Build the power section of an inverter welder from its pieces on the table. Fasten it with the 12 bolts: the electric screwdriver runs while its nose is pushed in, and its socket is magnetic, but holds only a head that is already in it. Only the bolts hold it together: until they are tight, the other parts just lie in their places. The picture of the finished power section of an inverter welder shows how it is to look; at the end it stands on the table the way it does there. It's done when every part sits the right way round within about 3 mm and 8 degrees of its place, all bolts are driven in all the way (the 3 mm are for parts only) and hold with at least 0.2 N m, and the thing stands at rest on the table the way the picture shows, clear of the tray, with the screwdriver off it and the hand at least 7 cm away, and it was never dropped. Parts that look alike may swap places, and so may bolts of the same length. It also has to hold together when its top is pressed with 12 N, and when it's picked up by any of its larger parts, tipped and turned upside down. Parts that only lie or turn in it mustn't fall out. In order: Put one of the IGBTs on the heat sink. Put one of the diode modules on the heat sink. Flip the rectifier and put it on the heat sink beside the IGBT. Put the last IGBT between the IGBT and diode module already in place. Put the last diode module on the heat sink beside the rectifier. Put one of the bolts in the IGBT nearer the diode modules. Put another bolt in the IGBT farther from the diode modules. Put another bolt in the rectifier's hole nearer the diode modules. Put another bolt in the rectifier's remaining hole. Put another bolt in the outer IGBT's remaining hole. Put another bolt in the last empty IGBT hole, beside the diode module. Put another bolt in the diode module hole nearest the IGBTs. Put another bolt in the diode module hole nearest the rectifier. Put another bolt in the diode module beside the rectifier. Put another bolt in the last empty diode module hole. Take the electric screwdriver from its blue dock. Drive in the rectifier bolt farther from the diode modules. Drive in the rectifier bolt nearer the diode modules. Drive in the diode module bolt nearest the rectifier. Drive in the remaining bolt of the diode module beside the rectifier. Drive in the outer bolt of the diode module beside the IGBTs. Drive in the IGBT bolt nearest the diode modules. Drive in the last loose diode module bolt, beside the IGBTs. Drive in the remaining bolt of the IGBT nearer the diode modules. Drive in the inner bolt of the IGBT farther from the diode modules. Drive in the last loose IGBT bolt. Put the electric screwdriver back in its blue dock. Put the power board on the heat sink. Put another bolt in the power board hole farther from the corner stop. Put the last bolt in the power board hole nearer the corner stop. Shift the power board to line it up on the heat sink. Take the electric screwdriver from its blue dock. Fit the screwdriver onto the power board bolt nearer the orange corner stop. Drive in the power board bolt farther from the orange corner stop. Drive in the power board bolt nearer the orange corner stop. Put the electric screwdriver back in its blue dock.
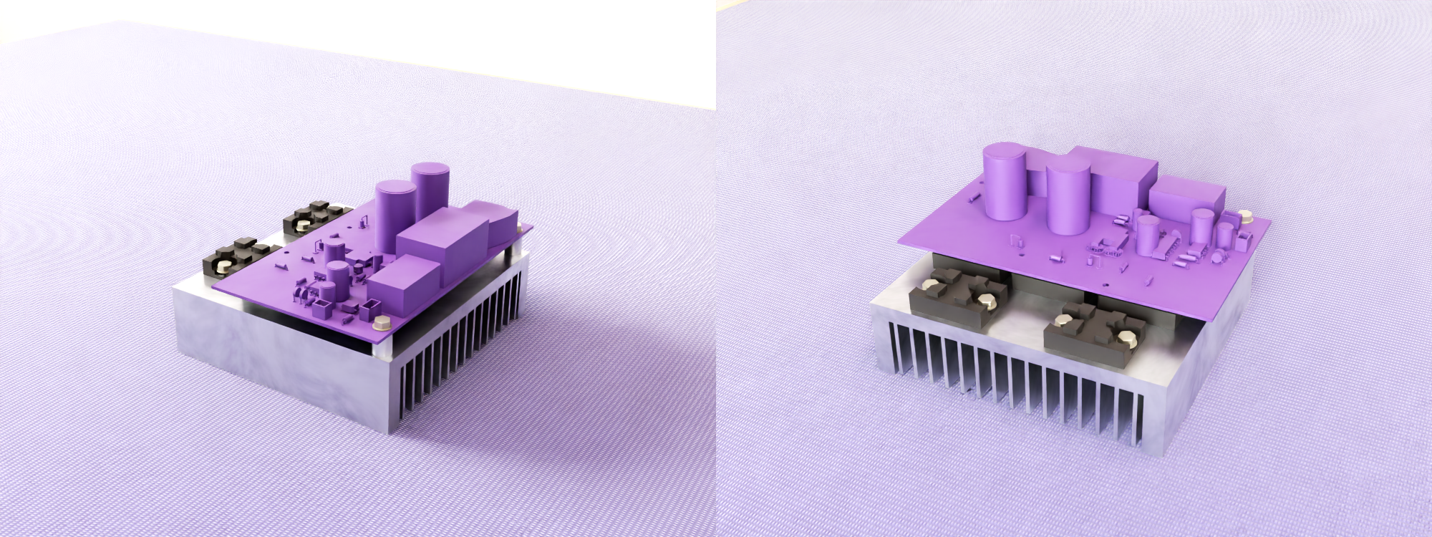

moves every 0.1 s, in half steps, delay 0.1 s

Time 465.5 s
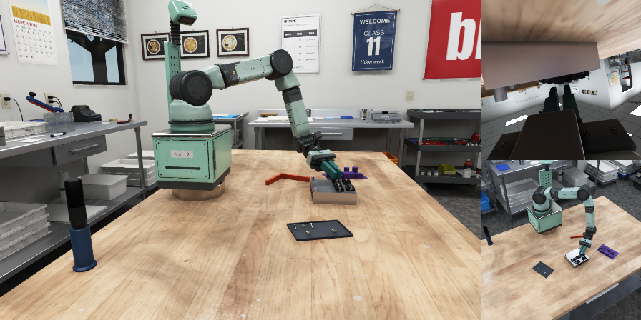C512 R582572518534536413593500536012e533475570

R496478491518502506500
R492486482532502512500
R489496475546502517500
R485506466557502521500
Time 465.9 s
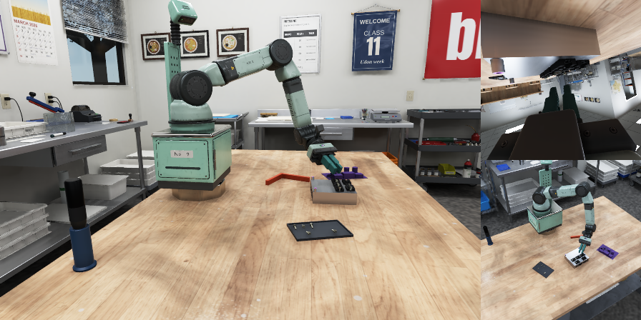C512 R581568517532544416594499535012e533464565

R479510460567502525500
R477512452568504526500
R474510441569504524500
R471510430564504521500
